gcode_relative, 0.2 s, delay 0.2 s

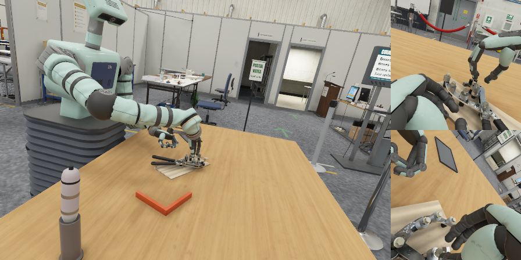R 603 -87 68, 11 4 -99, 16 99 5, 13, tips 13 27 104, 20 53 105, 6 52 105. L 482 -56 54, 44 -74 -50, -86 -51 0, 4, tips 15 -27 90, 15 -52 91, 5 -36 62. Base. Camera 739 -945 449, -16 94 -30, 97 21 14

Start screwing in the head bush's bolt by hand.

T1 G91 G1 X1.2 Y-0.2 Z-5.5 A0.3 B-0.1 C0.3 S13.3
T2 G91 G1 X0.0 Y0.0 Z0.0 A0.0 B0.0 C0.0 S4.0
